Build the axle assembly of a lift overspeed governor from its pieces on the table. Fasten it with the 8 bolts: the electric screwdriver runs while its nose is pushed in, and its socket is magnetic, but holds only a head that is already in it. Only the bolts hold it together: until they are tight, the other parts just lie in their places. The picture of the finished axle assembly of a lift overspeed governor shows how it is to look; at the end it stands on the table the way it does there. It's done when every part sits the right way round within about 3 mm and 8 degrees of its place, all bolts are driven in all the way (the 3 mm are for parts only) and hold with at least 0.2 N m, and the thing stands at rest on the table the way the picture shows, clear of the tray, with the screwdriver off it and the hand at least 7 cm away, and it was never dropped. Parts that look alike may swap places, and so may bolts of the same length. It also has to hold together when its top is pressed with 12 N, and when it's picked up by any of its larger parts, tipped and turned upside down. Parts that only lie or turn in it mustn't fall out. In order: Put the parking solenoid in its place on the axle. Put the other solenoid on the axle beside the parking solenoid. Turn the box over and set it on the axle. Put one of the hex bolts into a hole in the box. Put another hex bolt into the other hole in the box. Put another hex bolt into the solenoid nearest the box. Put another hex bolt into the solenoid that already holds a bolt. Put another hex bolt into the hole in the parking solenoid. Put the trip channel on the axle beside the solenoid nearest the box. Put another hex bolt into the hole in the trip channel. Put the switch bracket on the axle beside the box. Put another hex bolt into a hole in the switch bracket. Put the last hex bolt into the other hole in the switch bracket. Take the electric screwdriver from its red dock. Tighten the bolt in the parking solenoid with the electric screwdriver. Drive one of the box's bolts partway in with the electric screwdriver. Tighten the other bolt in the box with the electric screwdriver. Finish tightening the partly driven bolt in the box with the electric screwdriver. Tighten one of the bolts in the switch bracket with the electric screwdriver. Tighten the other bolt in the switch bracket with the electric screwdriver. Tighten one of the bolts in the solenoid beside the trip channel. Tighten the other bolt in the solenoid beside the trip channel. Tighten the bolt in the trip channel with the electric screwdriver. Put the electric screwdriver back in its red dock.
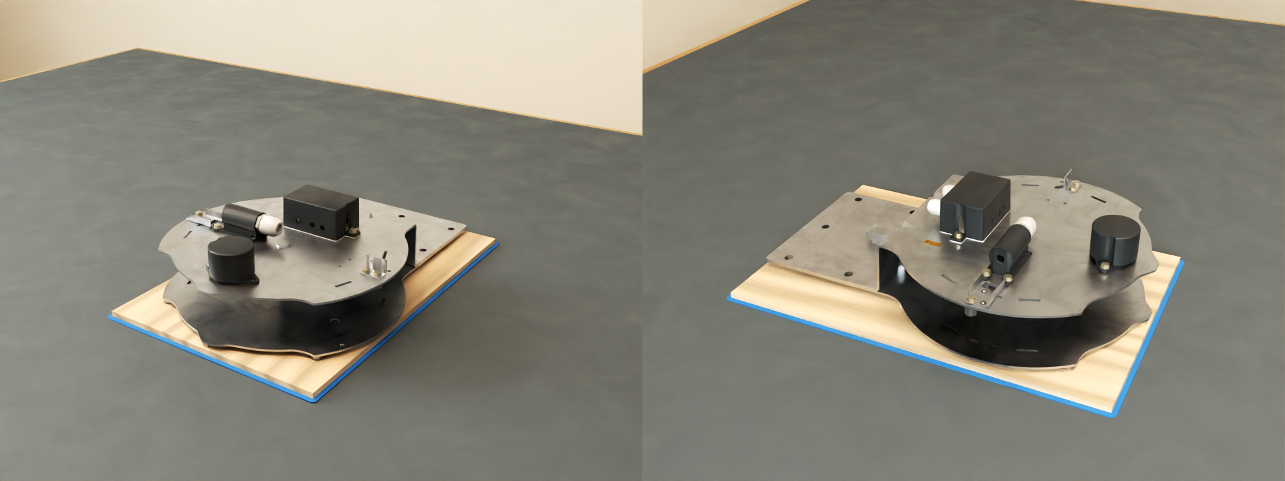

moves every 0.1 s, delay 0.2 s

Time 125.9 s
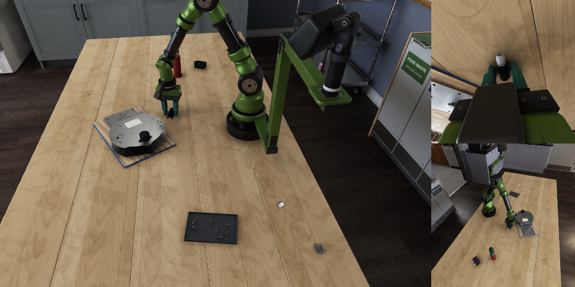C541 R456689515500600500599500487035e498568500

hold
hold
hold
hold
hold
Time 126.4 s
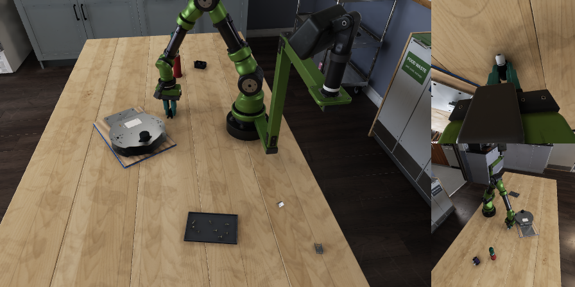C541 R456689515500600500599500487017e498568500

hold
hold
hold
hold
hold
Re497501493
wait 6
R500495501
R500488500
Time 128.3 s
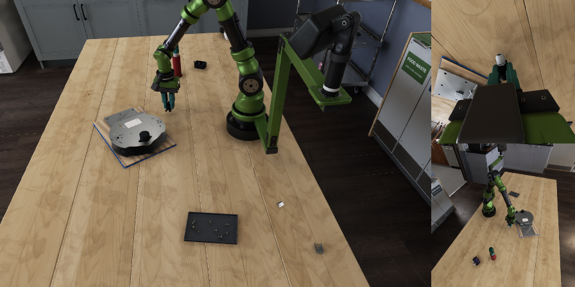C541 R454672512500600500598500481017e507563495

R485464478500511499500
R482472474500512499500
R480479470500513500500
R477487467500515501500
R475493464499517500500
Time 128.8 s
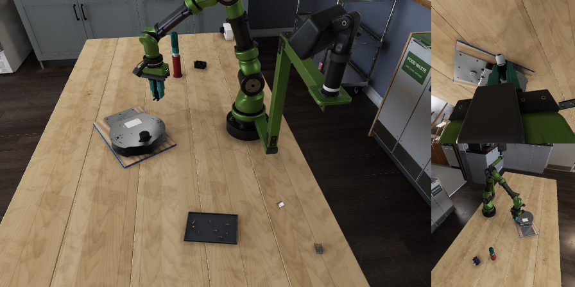C541 R444656498500600501591500460017e513561491

R474499462499517500500
R473505463500517501500
R474511465500518501500
R476515466500517500500
R478518469500515500500
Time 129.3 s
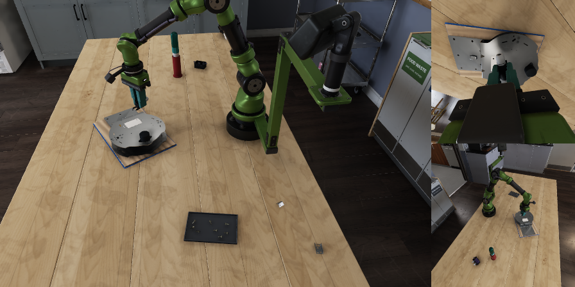C541 R430658478500600501573500432017e501566484

R481519473500513501500
R486519481499510501500
R492519488499506501500
R496516494500503501500
R499513497
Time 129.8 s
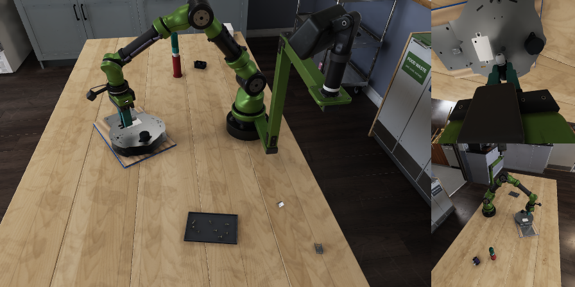C541 R423668467500600500559500420017e491574476

R500508499
hold
hold
hold
hold
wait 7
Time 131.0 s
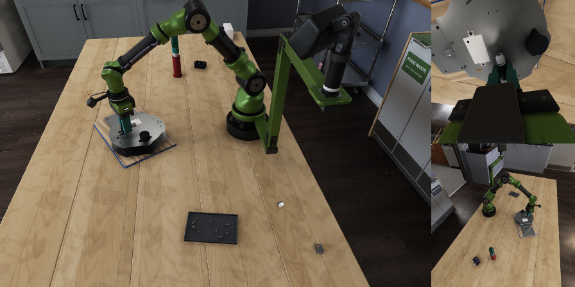C541 R423671466499600501559501419017e489575475

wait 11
R500503499
R499507498
R499508498
R500505499
R500504500
R500504500
hold
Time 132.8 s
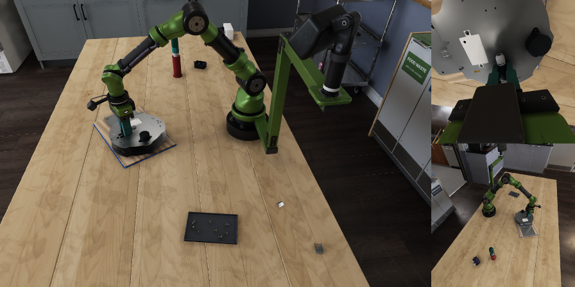C541 R422675465499600501559501419017e488576475

hold
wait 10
R501502501500500499514
R501502501500500499510
hold
hold
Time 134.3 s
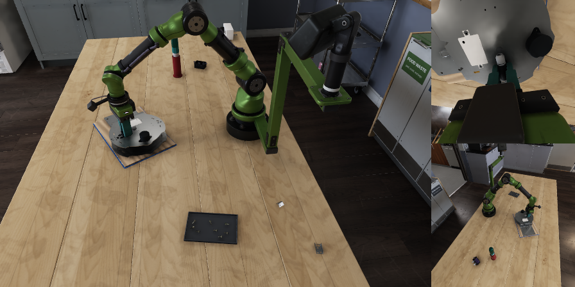C541 R422675465499600500559500419017e488576475

hold
hold
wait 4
R499497500
R499491500
R500486500
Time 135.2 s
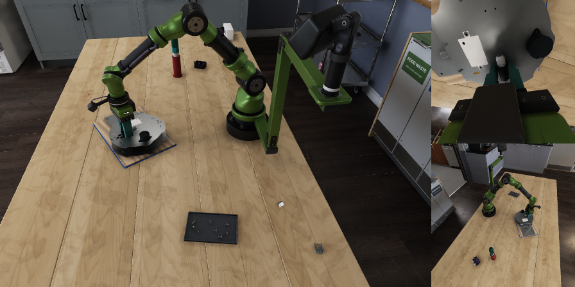C541 R422675465500600500559500419027e488576475

R501485500
R500488500
R500494500
hold
hold
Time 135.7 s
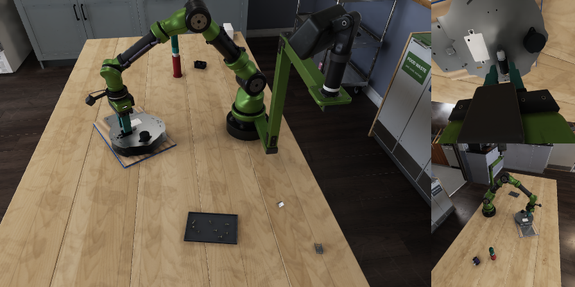C541 R422669465500600500559500419027e490574476

hold
Re503502485
hold
hold
hold
hold
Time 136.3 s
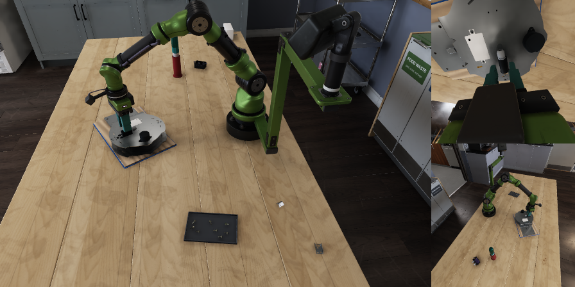C541 R422669465500600500559500419027e491575472

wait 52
R502498503
R505495509500499500500
R509492519501498500500
R514490528501497499500
R518488535500496499540
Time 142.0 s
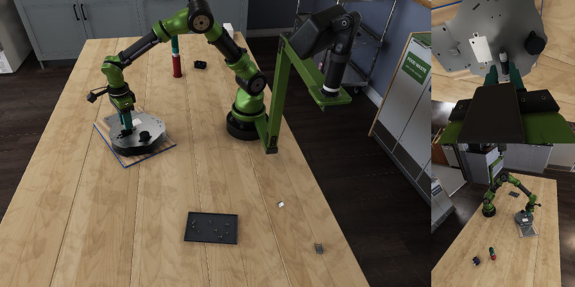C541 R425666471500600501560501420027e493573474

R522487538500495499540
R526487540501495499540
R529488541501495499540
R530489541501495498540
R529490541501495498540
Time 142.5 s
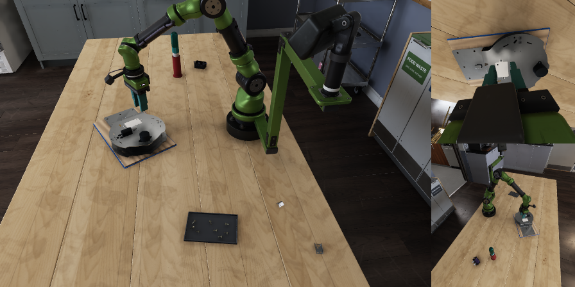C541 R439659493501600502568500426053e505565484

R528492541501495499534
R528495541502495499500
R527496541502495498500
R526496541501495498500
R526497540501495499500
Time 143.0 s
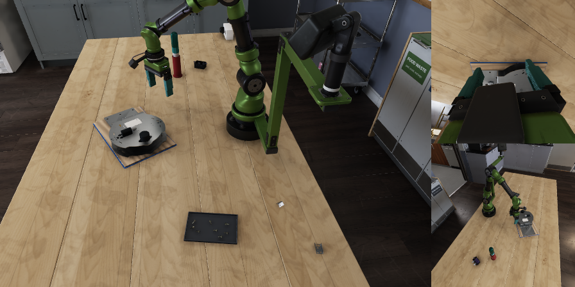C541 R454656516503600504575500433094e516560491

R527497539501495499500
R526498541501495499500
R524500543501495499500
R522501544502495499500
R522502543502495499500
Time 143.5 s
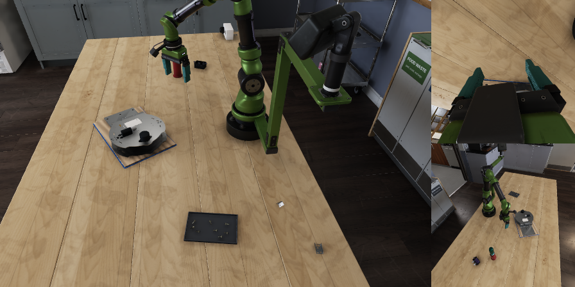C541 R467655536504600505580500440094e521559496

R522503542501495499500
R521503545501495499500
R519504548502495499500
R518506548502495499500
R515509548502495499500
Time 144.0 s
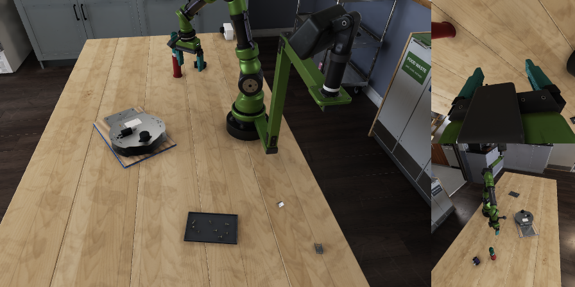C541 R478656561505600508586500448094e514561501

R511511547501494499500
R507513547501494500500
R505515546502495500500
R502517546502495500500
R499519546502495500500
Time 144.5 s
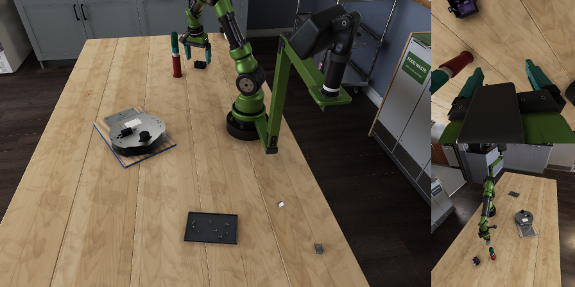C541 R484664590505599510591500458094e502570516

R497520544502496500500
R496522541501496500500
R495521536501497500500
R494519530501497500500
R494516522
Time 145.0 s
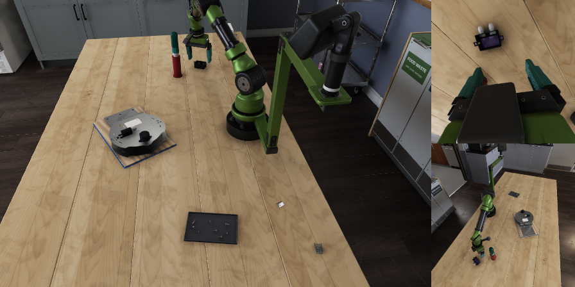C541 R483675613505599512594499465094e495584535

R497513514501499500500
R498508507
hold
R499500500
hold
